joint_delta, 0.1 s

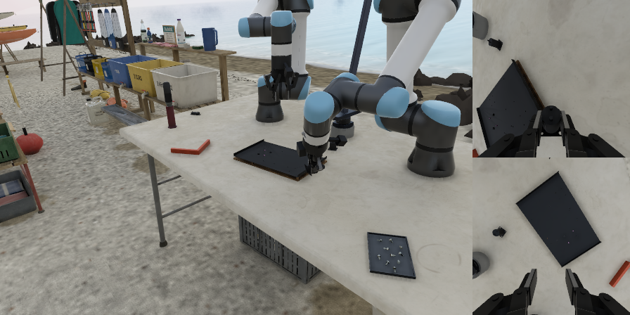R joints 36 -7 111 105 90 -28, 328 -58 245, 1 0 -100, 90 -44 1, 43. L joints -3 12 117 105 71 -37, 460 224 84, -37 -35 -86, 41 77 -49, 26. Camera 1263 898 590, -54 -73 -41, -79 61 -6

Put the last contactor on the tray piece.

R559517524537497439500 L549562414394511630490
